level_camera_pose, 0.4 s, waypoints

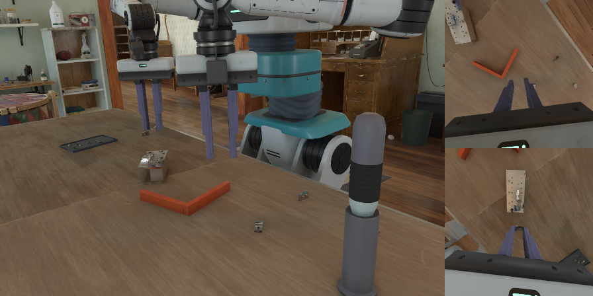R -187 224 919, 0 100 1, -99 0 11, 23. L -11 203 622, 1 100 0, 100 -1 1, 29. Base. Camera 323, -1 30 95, 100 5 0
R453556480500600501401500511023 L497551406501600500600499501029 B500500500

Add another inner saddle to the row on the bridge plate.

R453560465500600500400500500000 L497551406500600500600500501029
